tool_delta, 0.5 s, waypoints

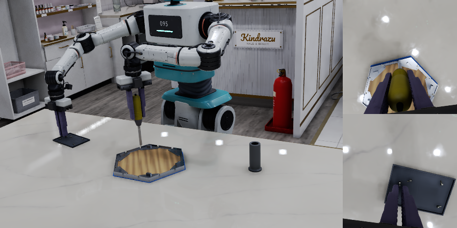R -538 691 1783, 1 100 -1, 81 -1 -59, 8. L -175 562 1593, 0 100 0, 89 0 45, 34. Base. Camera 721, -2 34 94, 100 7 0

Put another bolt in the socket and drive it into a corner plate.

R500499504501500499501 L501501500500500500490 B500500500
